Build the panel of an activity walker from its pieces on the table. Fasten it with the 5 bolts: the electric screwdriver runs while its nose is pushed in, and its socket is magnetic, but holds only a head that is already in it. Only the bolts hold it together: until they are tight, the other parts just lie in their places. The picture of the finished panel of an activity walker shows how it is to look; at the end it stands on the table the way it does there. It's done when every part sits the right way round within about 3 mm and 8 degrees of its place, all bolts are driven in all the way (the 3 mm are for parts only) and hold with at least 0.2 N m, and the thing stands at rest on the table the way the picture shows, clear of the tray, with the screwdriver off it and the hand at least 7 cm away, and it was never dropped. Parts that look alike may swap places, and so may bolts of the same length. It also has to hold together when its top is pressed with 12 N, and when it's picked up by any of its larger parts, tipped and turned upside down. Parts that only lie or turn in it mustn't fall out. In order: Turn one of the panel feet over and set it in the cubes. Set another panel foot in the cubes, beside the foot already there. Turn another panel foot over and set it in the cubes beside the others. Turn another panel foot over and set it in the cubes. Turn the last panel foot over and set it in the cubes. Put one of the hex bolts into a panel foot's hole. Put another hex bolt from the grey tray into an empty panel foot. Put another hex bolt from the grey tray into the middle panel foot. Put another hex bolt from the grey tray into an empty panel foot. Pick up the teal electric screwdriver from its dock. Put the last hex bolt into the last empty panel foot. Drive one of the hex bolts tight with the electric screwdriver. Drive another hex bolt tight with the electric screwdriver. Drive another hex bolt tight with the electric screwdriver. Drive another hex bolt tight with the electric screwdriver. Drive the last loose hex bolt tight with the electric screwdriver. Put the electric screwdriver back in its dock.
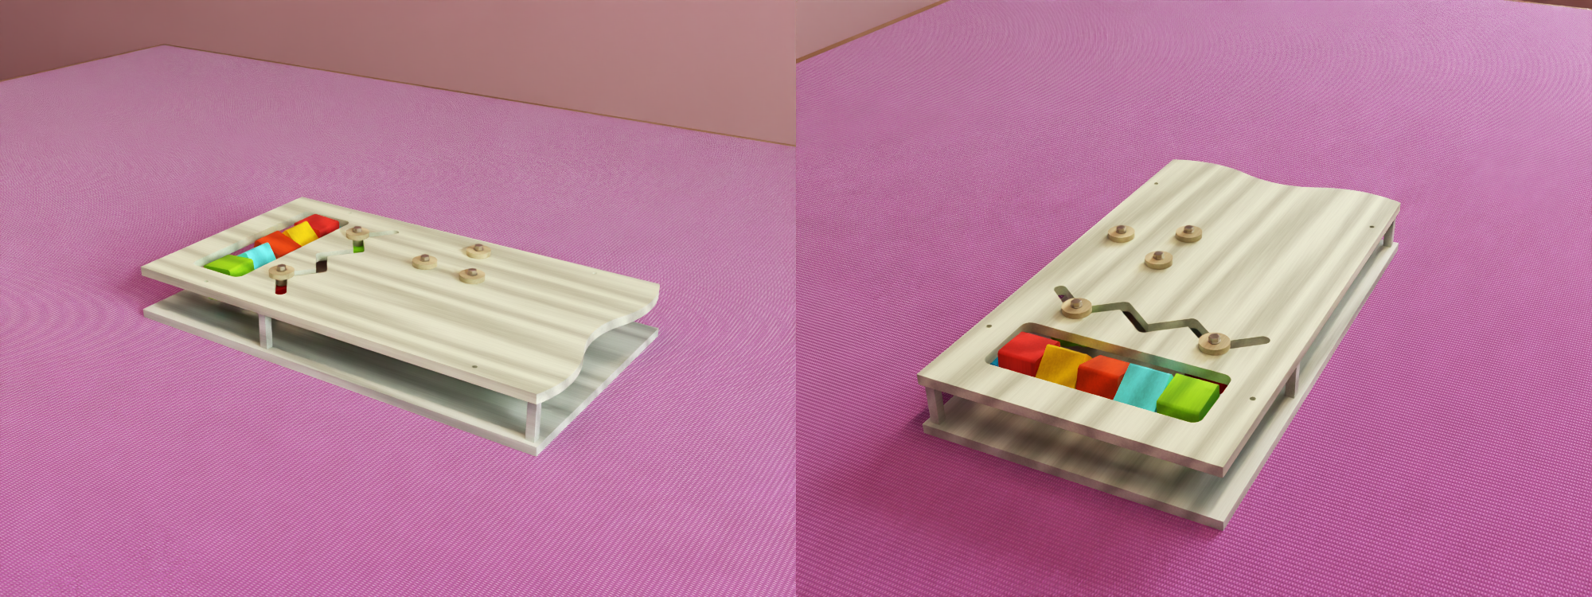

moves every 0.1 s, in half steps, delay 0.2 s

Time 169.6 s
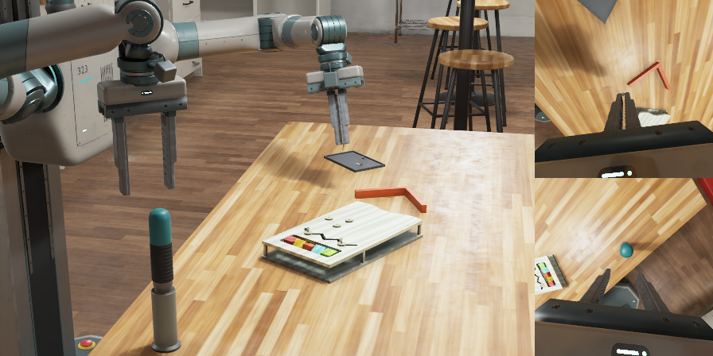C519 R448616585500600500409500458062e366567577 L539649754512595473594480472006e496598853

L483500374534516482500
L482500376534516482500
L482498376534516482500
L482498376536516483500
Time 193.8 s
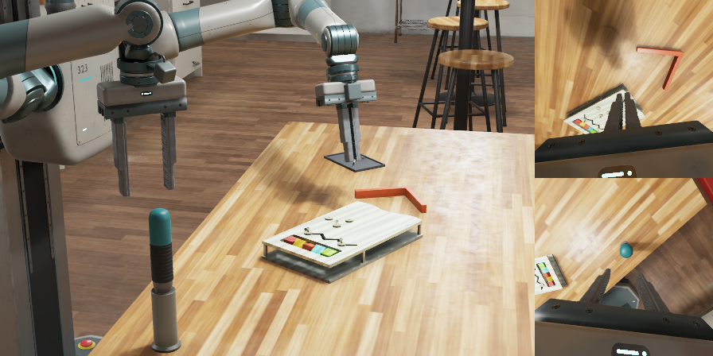C519 R448617584500600500409500458062e365567577 L542650721511593466592503538006e508576825

L482524370462512478500
L483550382467510481500e521570449
L485570405474508487500
L490578441
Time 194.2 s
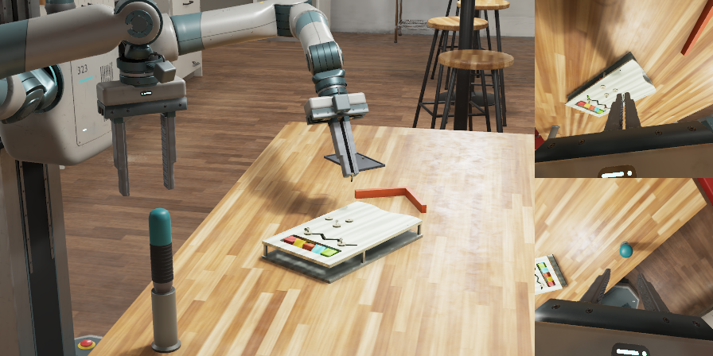C519 R448617584500600500409500458062e365567577 L540651699520581445595498531006e511583819

L495568473
L499544494
hold
hold
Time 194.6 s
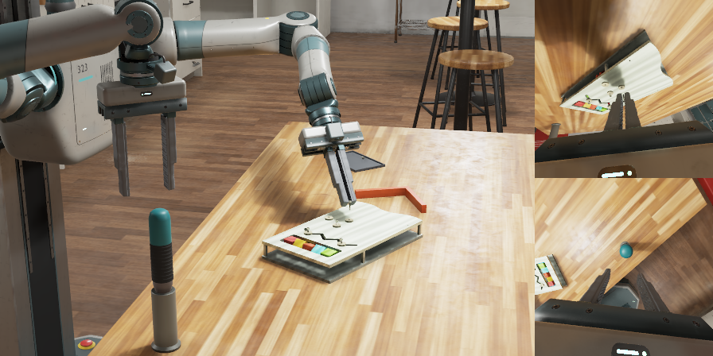C519 R448617584500600500409500458062e365566577 L538662686522574436596496528006e513594812

hold
hold
hold
hold
hold
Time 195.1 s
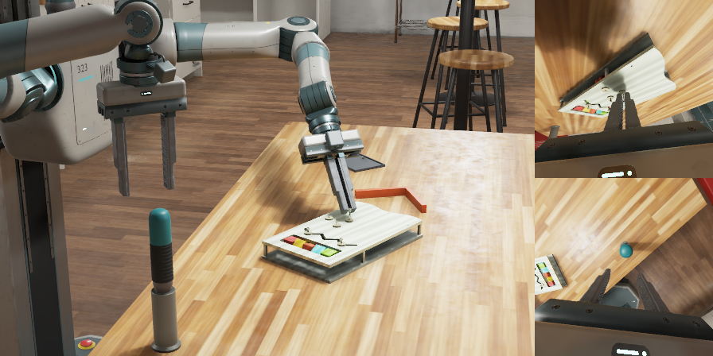C519 R448617584500600500409500458062e365566577 L538665686522574436596496528006e513596812

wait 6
L498500502498500498500
L498502500
L496506499
L494508499e502504492
L496508499
L500504500
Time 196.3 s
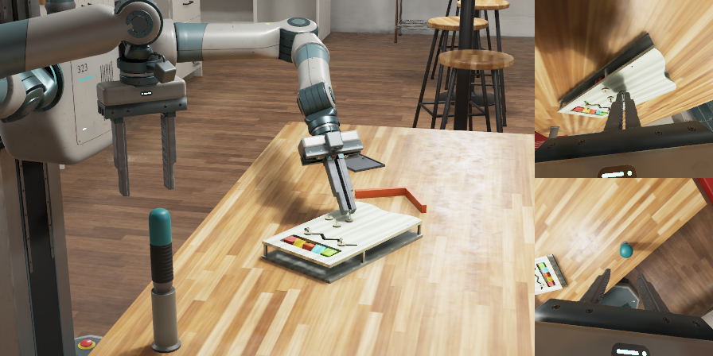C519 R448617584500600500409500458062e365566577 L538666686523573436596495528006e513597812

L504504503
L503504505
L501504506
L499504506
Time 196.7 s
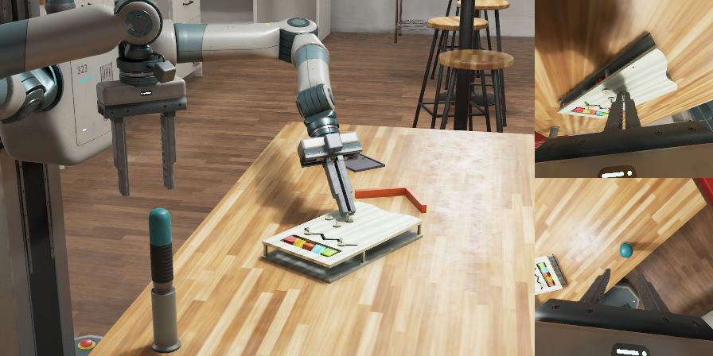C519 R448617584500600500409500458062e365567577 L537666686523573435596495528006e513597812

L497504504502498500500
L498504502
hold
L500506502
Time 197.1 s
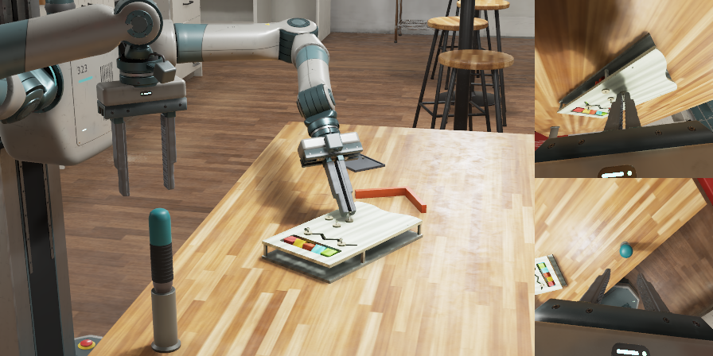C519 R448617584500600500409500458062e365567577 L538666686523572435596495528006e513597812

L499506504
hold
hold
hold
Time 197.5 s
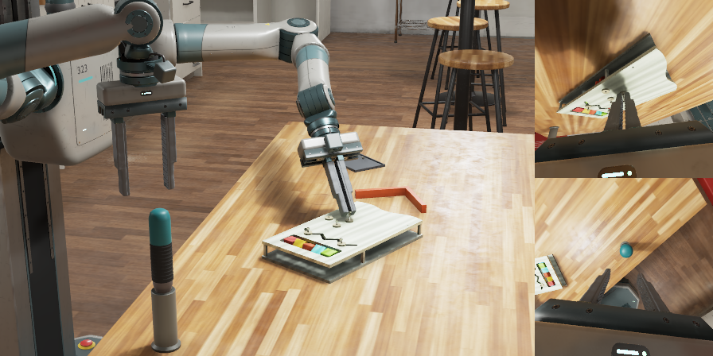C519 R448617584500600500409500458062e365567577 L538666686523573435596495529006e513597812

hold
hold
hold
L497504504
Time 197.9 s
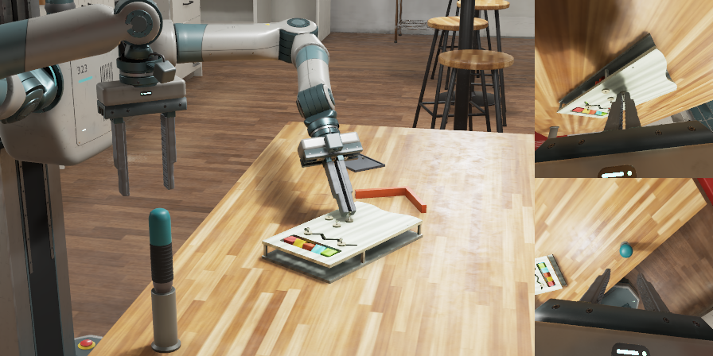C519 R448617584500600500409500458062e365567577 L538666686523573435596495529006e513597812

L495502503
L496500501
L498500500
L502500500
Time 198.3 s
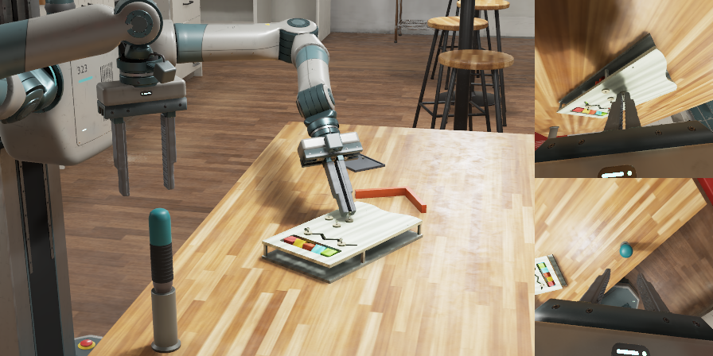C519 R448617584500600500409500458062e365567577 L538666686523573435596495529006e513597812

L504500503
L503502507
L500502510
L494502509
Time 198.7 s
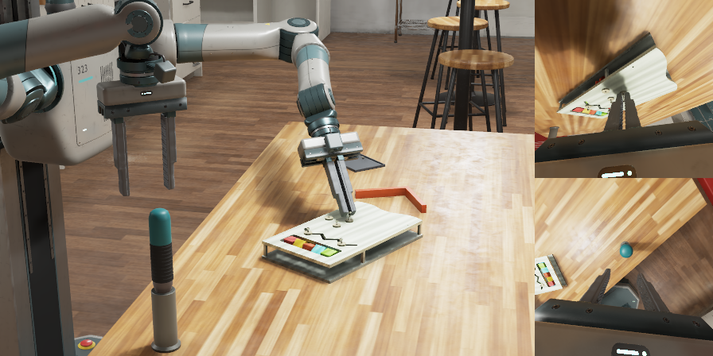C519 R448617584500600500409500458062e365567577 L538666685523573436596495529006e513597811

L493502505
L492502500
L495502495
L497504495
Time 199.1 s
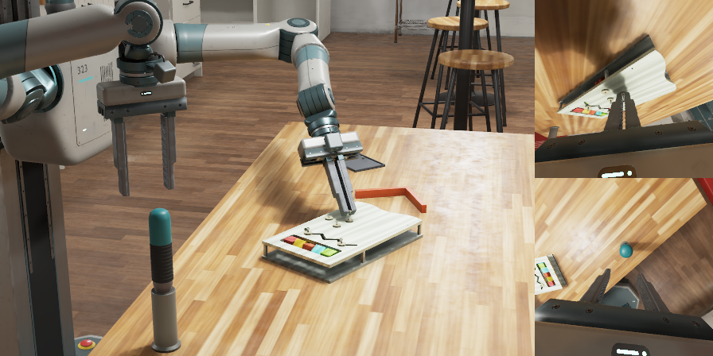C519 R448617584500600500409500458062e365567577 L538666686523573436596495529006e513597812

L500502500
L500500502
hold
L500500502
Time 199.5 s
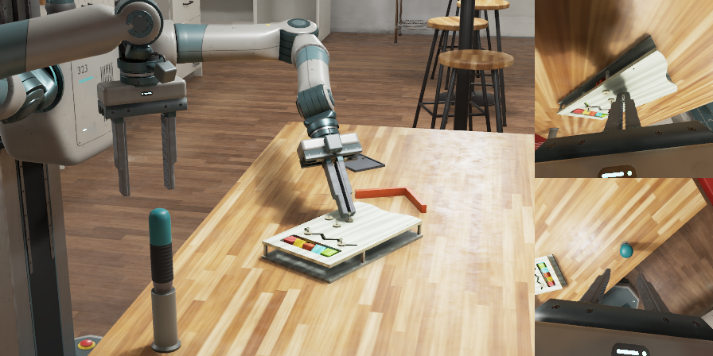C519 R448617584500600500409500458062e365567577 L537667686523574436596495529006e513597811

hold
hold
hold
hold
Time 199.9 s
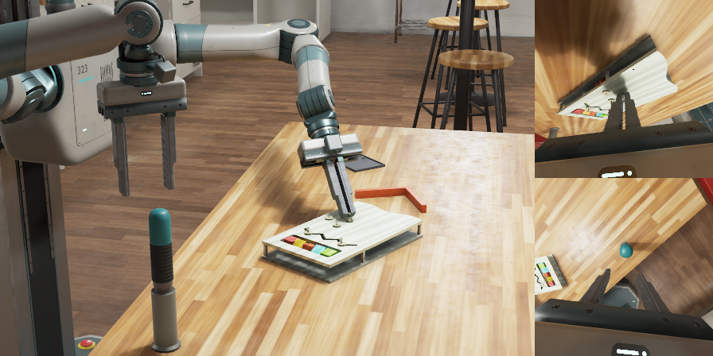C519 R448617584500600500409500458062e365567577 L537667686523573436596495529006e513597812

hold
hold
hold
hold
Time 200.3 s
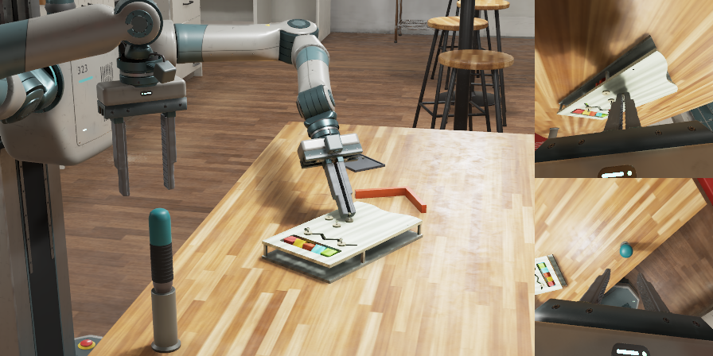C519 R448617584500600500409500458062e365567577 L537667686523573436596495529006e513597812

hold
hold
hold
hold
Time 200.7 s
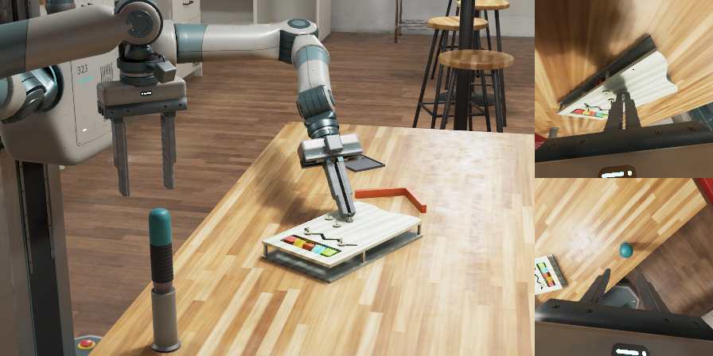C519 R448617584500600500409500458062e365567577 L537667686523573436596495529006e513597812

hold
hold
hold
hold
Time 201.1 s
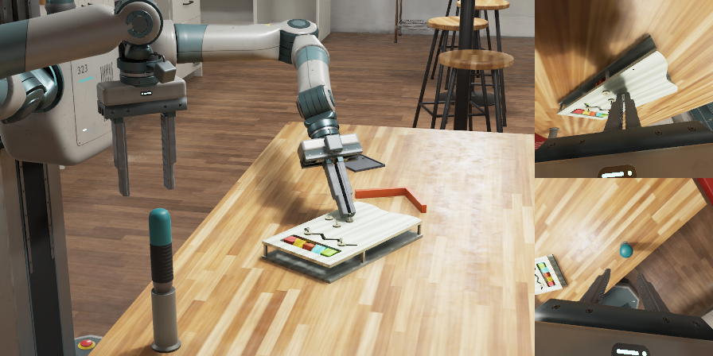C519 R448617584500600500409500458062e365567577 L537667686523573436596495529006e513597812

hold
hold
hold
hold
hold
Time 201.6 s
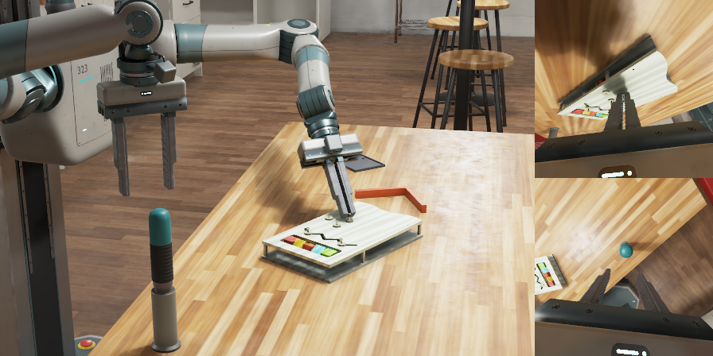C519 R448617584500600500409500458062e365567577 L537667686523573436596495529006e513597812

hold
L500500502
L500502502
hold
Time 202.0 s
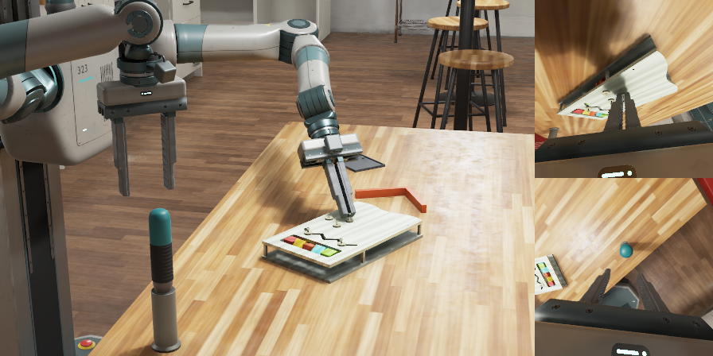C519 R448617584500600500409500458062e365567577 L537667686523573436596495529006e513597812

L500502502500500500515
L500500502500500500507
hold
L498498502
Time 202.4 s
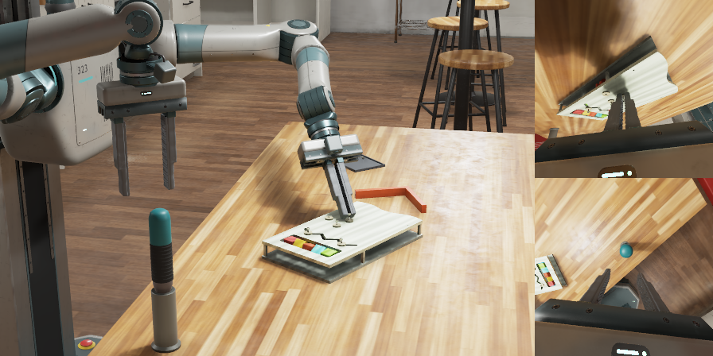C519 R448617584500600500409500458062e365567577 L537668686523573436596495529011e513598812

R503508496 L497484504
R509526484 L499460506e499472504
R517550469 L505436526498490500500
R521568457 L511426557498474502500
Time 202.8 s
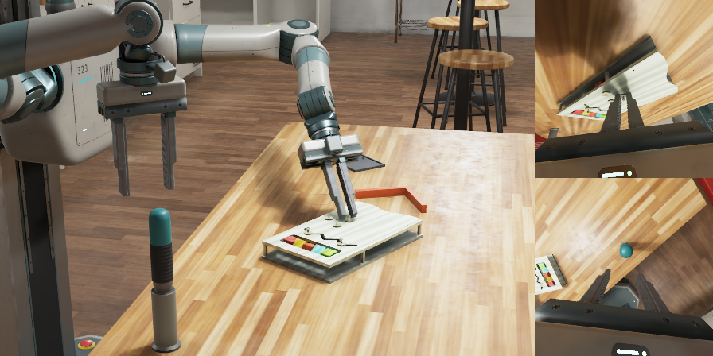C519 R448617584500600500409500458062e365567577 L537668686523573436596495529013e513597811

R519580455 L517434587497456504500e483474564
R519586457e517528495 L521450608497440504500
R513582466 L521468617497430504507
R509568477 L522482621497424504500
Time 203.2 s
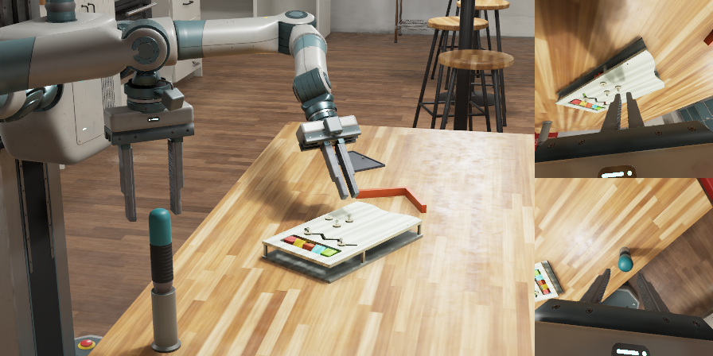C519 R452627578499600500409500458062e367570576 L539657693530573438592496540013e512592818

R502548488 L522494623497422505500
R501526496 L524498625497422505500e490512531
Re504506499 L524500625497422505500
L522500625499422504500
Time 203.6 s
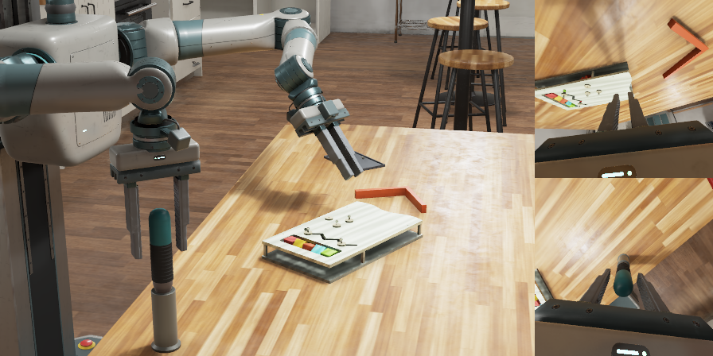C519 R453640573499600500409500458062e369574575 L543653712550573454569499573020e509592828

L521502627499422504500e496504511
L519500626499422504500
L518500630499422504500
L516498630499422506500e496498511
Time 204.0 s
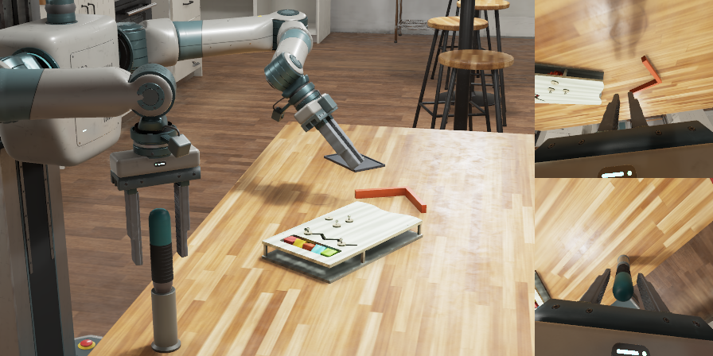C519 R454641573500600500409500458062e368575575 L547654732563574477531502595020e507594832

Re506492499 L516500630499422506500
L515502628499422506500
L513502625499422506500
R497500504 L511504625499422506500
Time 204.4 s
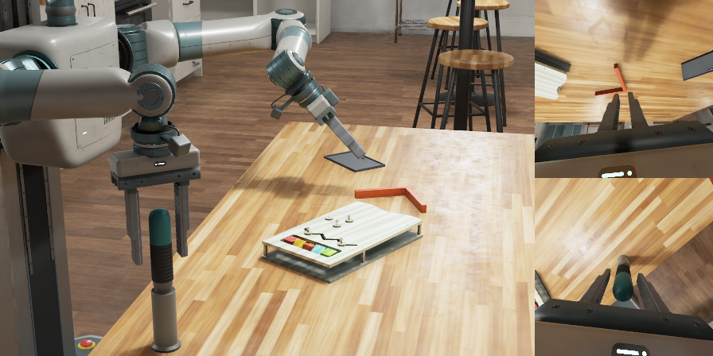C519 R454641573500600500409500458062e368576575 L550654753565576504488504599020e506594835

L512502623499422504500
L511502625499422504500e494484511
L511502625499424506500e492456511
L513498625499424506500e492438509
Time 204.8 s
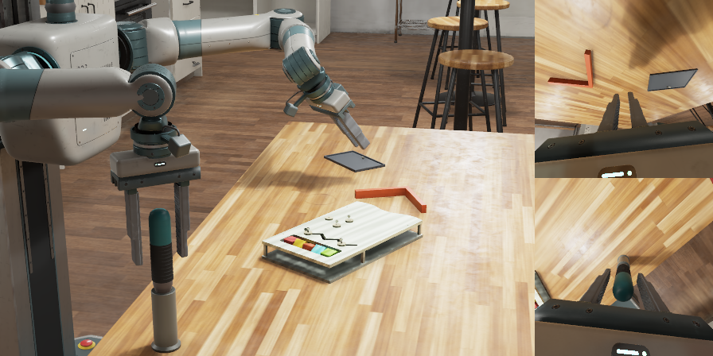C519 R454641573500600500409500458062e368575575 L553654773554578530446505584020e505594837

L514498623497424505500e492442509
L512502623497422504500e493458507
L510514622497424504500
L508524620499424504500
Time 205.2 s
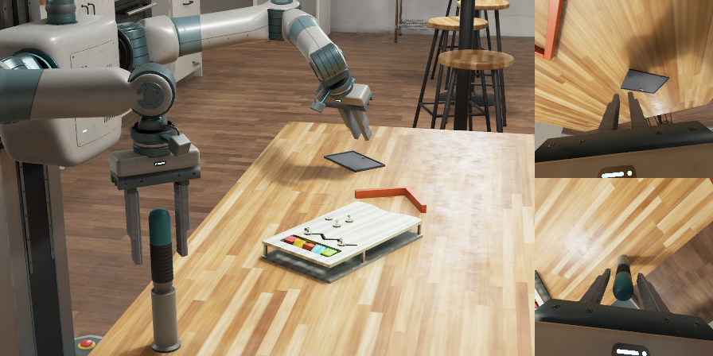C519 R454641573500600500409500458062e368575575 L555654794534580549416503554020e504586840

L508540612499430504500
L507566597499440504500
L506580573500458502500
L503580544500476500500
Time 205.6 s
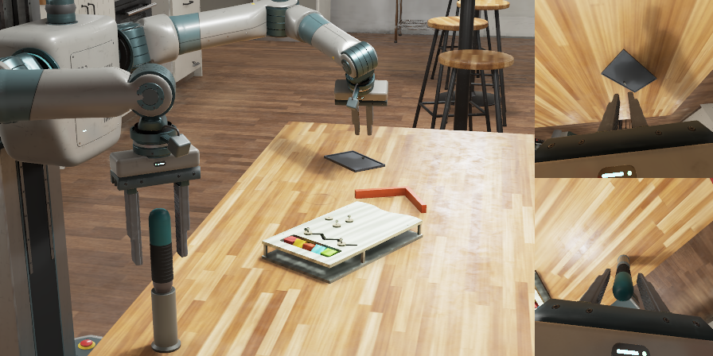C519 R454641573500600500409500458062e368575575 L558658813508582557401501513020e502586842

R498498500500500500460 L500560520e506526493
R498498500500500500460 L499534506
R498498502500500500460
R496500501500500500465
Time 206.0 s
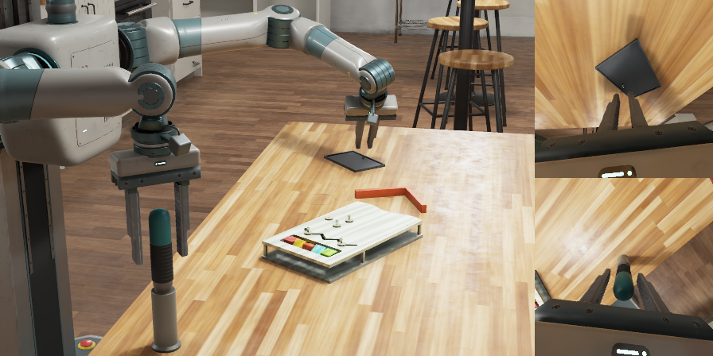C519 R454641573500600500409500458057e368575575 L558671823496582557400500493020e503593842

hold
hold
hold
hold
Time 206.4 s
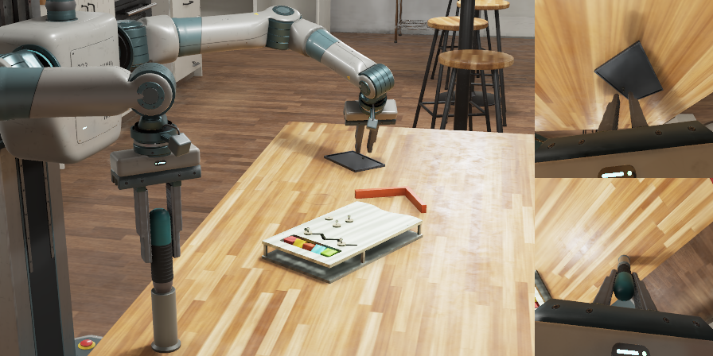C519 R454641573500600500409500458035e368574575 L558673823496582558400500493020e503593842

hold
hold
hold
hold
